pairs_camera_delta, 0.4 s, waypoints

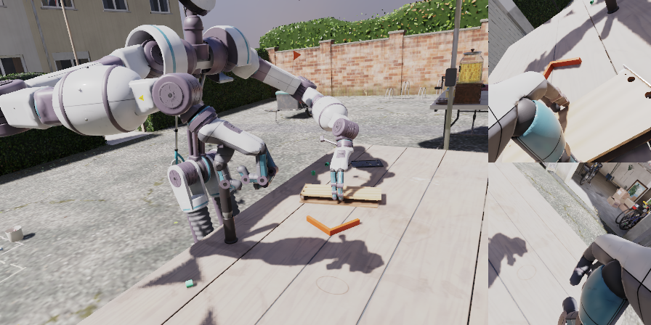R 8 61 705, 10 95 31, 97 -3 -24, 11, tips 24 36 134, 26 80 135, 8 55 93. L 390 108 1324, 12 95 30, 37 -32 87, 117, tips 21 10 153, 30 -127 155, 6 -127 155. Base. Camera 1352, -11 -95 -31

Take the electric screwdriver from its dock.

R: position x=+0 y=+0 z=+0 grip=-1 thumb thumb_x=+0 thumb_y=+0 thumb_z=+0 index index_x=+0 index_y=+0 index_z=+0 middle middle_x=+0 middle_y=+0 middle_z=+0 | L: position x=-5 y=-33 z=-11 rotation rx=+0.0 ry=+0.0 rz=+0.1 grip=+2 thumb thumb_x=+1 thumb_y=+1 thumb_z=+0 index index_x=+0 index_y=-1 index_z=+0 middle middle_x=+0 middle_y=-1 middle_z=+0 | base forward=+0 left=+0 turn_left=+0.0
